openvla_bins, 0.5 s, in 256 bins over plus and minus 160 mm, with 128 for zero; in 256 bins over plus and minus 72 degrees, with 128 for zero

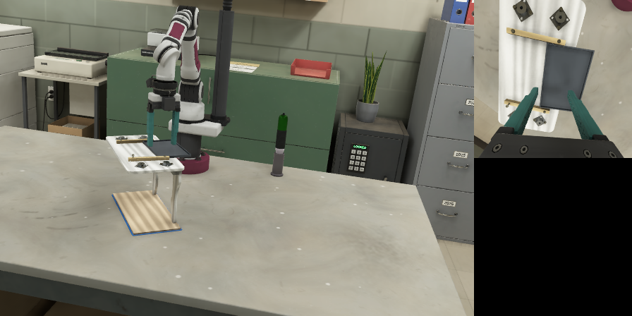R -213 -48 1476, -9 95 30, 86 -8 51, 60. Camera 669, 9 -94 -32

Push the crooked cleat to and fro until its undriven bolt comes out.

134 130 147 128 132 129 192
